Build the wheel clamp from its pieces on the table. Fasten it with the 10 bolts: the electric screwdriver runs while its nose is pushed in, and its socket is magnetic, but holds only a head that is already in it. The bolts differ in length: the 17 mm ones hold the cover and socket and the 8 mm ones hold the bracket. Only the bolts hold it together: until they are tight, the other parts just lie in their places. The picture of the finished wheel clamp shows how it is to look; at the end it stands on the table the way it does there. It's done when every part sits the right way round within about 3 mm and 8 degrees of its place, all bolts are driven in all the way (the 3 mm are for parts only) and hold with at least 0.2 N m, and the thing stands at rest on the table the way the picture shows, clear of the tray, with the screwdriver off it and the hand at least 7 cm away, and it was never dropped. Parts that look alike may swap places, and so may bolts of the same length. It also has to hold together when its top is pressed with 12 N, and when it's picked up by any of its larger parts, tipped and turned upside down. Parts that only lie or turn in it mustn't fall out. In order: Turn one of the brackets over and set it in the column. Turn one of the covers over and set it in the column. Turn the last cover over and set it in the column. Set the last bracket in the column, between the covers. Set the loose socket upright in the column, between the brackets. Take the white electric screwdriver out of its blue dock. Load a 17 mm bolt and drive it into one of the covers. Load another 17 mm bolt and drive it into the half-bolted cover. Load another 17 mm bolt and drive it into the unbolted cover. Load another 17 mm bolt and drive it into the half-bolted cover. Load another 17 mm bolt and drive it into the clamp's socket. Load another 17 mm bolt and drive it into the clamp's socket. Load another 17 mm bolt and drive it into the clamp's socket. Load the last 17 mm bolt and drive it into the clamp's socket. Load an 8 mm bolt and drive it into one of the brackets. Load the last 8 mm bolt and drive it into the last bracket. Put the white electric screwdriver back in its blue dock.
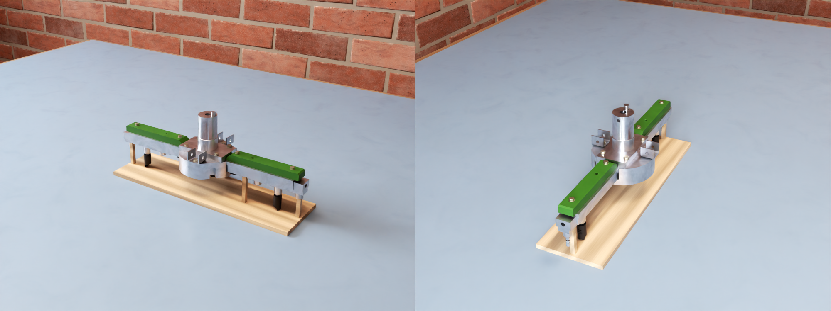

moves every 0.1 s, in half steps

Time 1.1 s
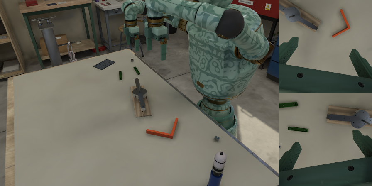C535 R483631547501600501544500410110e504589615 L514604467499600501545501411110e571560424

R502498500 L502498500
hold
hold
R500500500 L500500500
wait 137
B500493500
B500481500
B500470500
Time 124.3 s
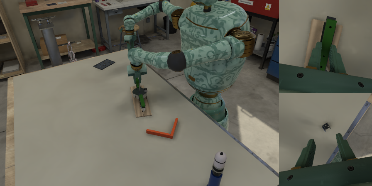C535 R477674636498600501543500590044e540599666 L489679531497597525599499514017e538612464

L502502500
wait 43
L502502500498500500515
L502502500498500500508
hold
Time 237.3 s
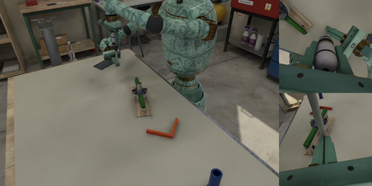C535 R460661551543527413410500456002e468642664 L459621551502600501437501578036e515584510

hold
hold
hold
hold
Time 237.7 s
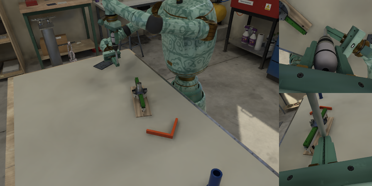C535 R460661551543527413410500456002e468642664 L459622552502600501437501578036e515584510

hold
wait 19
L502498500498494500500
L502498500498482500500
L502498500498470500500
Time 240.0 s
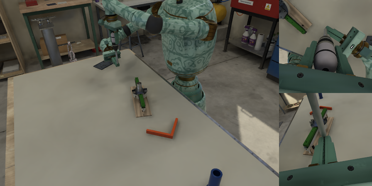C535 R460661551543527413410500456002e468642664 L459622552502600501433501574036e515584510

L502498498498464500500
L502496498498464500500
L502496498498464500500
L502496500498462500500
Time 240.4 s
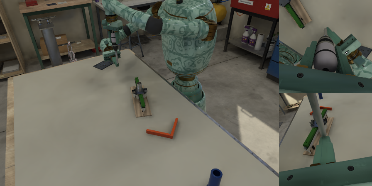C535 R460661550543526413410500456000e468643664 L459622551502600501415501553036e515585510

L502496500498462500500
L502498500498470500500e496510504
L502498500500484500500
L500496500500494500500
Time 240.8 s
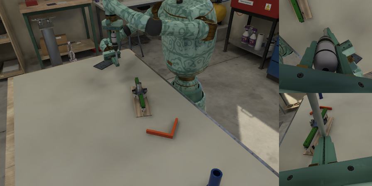C535 R460661551543526413410500456001e468642664 L459622551502600501406502533036e514587510

hold
hold
hold
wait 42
R502500500500500500515
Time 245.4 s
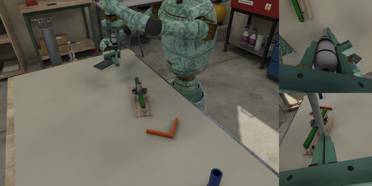C535 R460661551543526413410500456002e468642664 L458622551502600501405502533036e514587510

R502500500500500500508
R500500502
R494504514502500504500
R483510534506498506500
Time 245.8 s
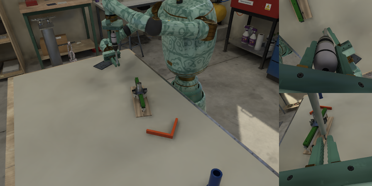C535 R459662552542527414410500456009e468642665 L458622551502600501405502533036e514587510

R468520555518496517500
R456530571529496529500
R450536579537494537500 L510488494500502500500
R448538583541492539500 L518476485500504500500
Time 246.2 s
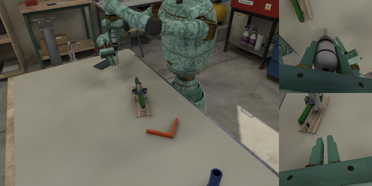C535 R450668566538550422412492452009e466633672 L459621551502600501406502533036e515586509

R446538584543490537500 L537484465500508500500
R444538586543488537500 L558504446500514500500
R444538586545486537500 L570518434500516500500
R443536588545486535500 L572518430500516500500
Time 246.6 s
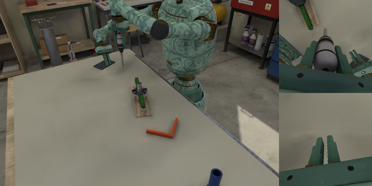C535 R437677586525580446420485441009e464623675 L470621540501600500409501541036e522588495

R443532590545486533500 L574518432500516498500
R443530588547484531500 L572518434500516498500
R443530588549484531500 L568524438500516500500
R443530588549484529500 L560530446500514500500
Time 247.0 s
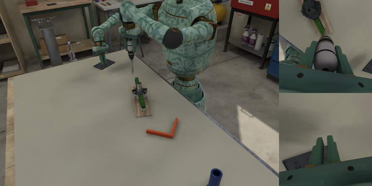C535 R424684606508597479431490428009e462616675 L485626526501600500415500552036e535592478

R450532577541486523500 L541536463500510498500
R460536561533488519500 L523542483
R477538537522492513500 L508542496
R492534514 L502536500e502532496
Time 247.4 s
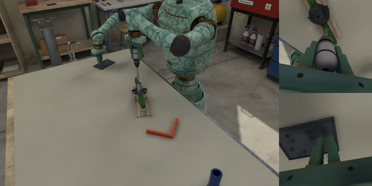C535 R415692620495600503438499422009e461615673 L490635521502600500417501556036e541598472

R500522502 L502522500
hold
hold
hold
hold
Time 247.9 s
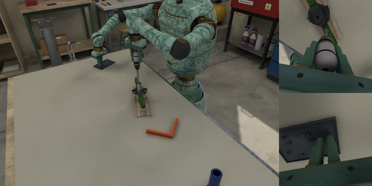C535 R415695620495600504438500421009e461617672 L490638521502600500417501556036e541601472

hold
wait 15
L500500500
L500502500
L500504500
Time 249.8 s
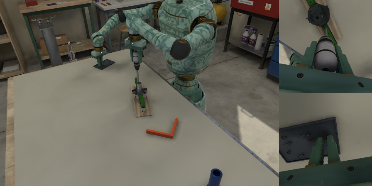C535 R415694620495600504438500421009e461617672 L490639521502600500417501556036e541602472

L502506500
L502504500
hold
hold
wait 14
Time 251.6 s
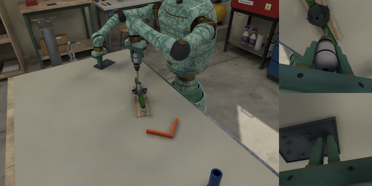C535 R415694620495600504438500421009e461617672 L490640520502600500417501556036e541603472

L502500502
L504506500
L504508500
L502506500
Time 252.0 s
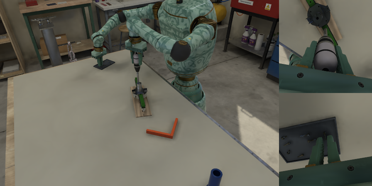C535 R415694620495600504438500421009e461617672 L490642520502600500417501556036e542603472

L500504502
hold
hold
L502500500
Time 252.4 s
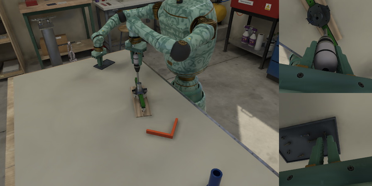C535 R415694620495600504438500421009e461617672 L490642521502600500417501556036e541604472

hold
hold
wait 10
L500500498
L498500494
